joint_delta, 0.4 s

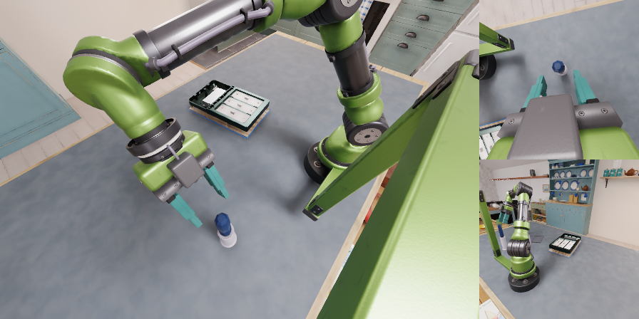R joints -31 34 45 76 -29 107 -142, 134 412 240, -50 0 -86, 0 100 0, 55. Camera 27 448 533, 36 -41 -84, -75 -67 0

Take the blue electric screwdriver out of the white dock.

R501500500513508482507500
